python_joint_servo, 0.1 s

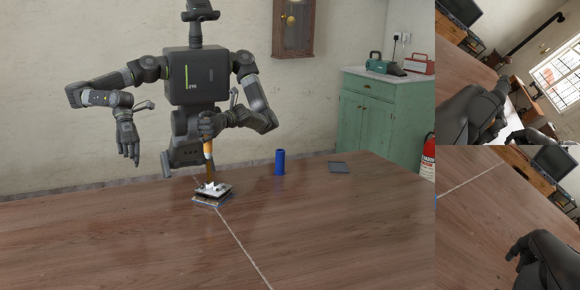R joints 54 71 -51 108 59 -63 35, 500 -367 152, 0 1 -100, 100 2 0, 30, tips 16 16 124, 15 78 125, 6 44 74, -10 40 66, -22 39 59. L joints 46 6 -43 85 76 -31 52, 522 -171 274, -23 -97 -2, -97 23 2, 0, tips 54 -100 78, 22 -35 71, 5 -31 65, -11 -32 69, -30 -50 78. Torso joints 277. Base. Camera 1864 -495 671, -90 29 -33, 31 95 -2
right.servo_j([0.938, 1.237, -0.894, 1.880, 1.026, -1.100, 0.612])
right.gripper.move(0.030)
right.move_thumb(0.016, 0.016, 0.124)
right.move_index(0.015, 0.078, 0.125)
right.move_middle(0.006, 0.044, 0.074)
right.move_ring(-0.010, 0.040, 0.066)
right.move_little(-0.022, 0.039, 0.059)
left.servo_j([0.794, 0.101, -0.743, 1.489, 1.325, -0.546, 0.904])
left.gripper.move(0.000)
left.move_thumb(0.054, -0.100, 0.078)
left.move_index(0.022, -0.035, 0.071)
left.move_middle(0.005, -0.031, 0.065)
left.move_ring(-0.011, -0.032, 0.069)
left.move_little(-0.030, -0.050, 0.078)
torso.move(0.277)
base.move(0.000, 0.000, 0.000)

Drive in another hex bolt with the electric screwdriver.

right.servo_j([0.937, 1.237, -0.895, 1.878, 1.026, -1.099, 0.611])
right.move_thumb(0.015, 0.015, 0.124)
right.move_ring(-0.010, 0.041, 0.065)
right.move_little(-0.022, 0.040, 0.059)
left.servo_j([0.825, 0.076, -0.745, 1.455, 1.314, -0.553, 0.916])
left.move_thumb(0.055, -0.100, 0.078)
left.move_index(0.022, -0.037, 0.065)
left.move_middle(0.005, -0.034, 0.060)
left.move_ring(-0.011, -0.034, 0.065)
left.move_little(-0.030, -0.050, 0.077)
